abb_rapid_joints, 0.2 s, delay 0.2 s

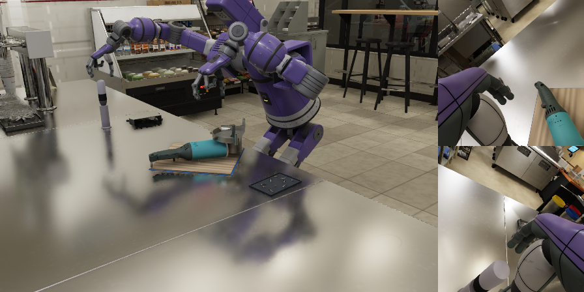R joints -15 122 54 74 86 -63 38, 634 -455 256, 3 -2 -100, 92 -40 4, 70, tips 15 4 125, 23 89 126, 6 89 125, -10 40 66. L joints 116 61 -49 118 76 -94 40, 508 229 260, 0 -1 -100, -98 18 0, 80, tips 15 1 124, 24 -94 126, 7 -95 125, -10 -40 66. Torso joints 299. Base. Camera 1288 1360 572, -55 -76 -34, -81 59 -2
T_ROB_R: MoveAbsJ [-15.0,121.7,53.7,73.8,86.0,-63.1,37.8], vmax, fine, tool0;
T_ROB_R: g_MoveTo 70.2;
T_ROB_R: Set_thumb [14.5,4.0,124.8];
T_ROB_R: Set_index [23.3,89.4,125.7];
T_ROB_R: Set_middle [6.0,89.0,125.4];
T_ROB_R: Set_ring [-9.8,40.3,66.3];
T_ROB_L: MoveAbsJ [115.7,61.4,-48.7,118.1,76.0,-94.1,40.1], vmax, fine, tool0;
T_ROB_L: g_MoveTo 80.3;
T_ROB_L: Set_thumb [14.8,0.8,124.5];
T_ROB_L: Set_index [23.9,-94.3,125.6];
T_ROB_L: Set_middle [6.7,-94.7,125.5];
T_ROB_L: Set_ring [-9.8,-40.4,65.8];
Set_torso [298.6];
Set_base [0.0,0.0,0.0];

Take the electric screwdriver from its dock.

T_ROB_R: MoveAbsJ [-16.8,120.9,52.7,74.8,84.9,-60.4,39.0], vmax, fine, tool0;
T_ROB_R: g_MoveTo 70.0;
T_ROB_R: Set_thumb [14.6,4.1,124.8];
T_ROB_R: Set_index [23.3,89.5,125.7];
T_ROB_R: Set_middle [6.0,89.1,125.4];
T_ROB_R: Set_ring [-9.8,40.3,66.4];
T_ROB_L: MoveAbsJ [115.7,61.4,-48.8,118.1,75.9,-94.1,40.2], vmax, fine, tool0;
T_ROB_L: g_MoveTo 80.2;
T_ROB_L: Set_thumb [14.9,1.2,124.4];
T_ROB_L: Set_index [23.9,-94.7,125.6];
T_ROB_L: Set_middle [6.7,-95.5,125.3];
T_ROB_L: Set_ring [-9.9,-40.3,65.2];
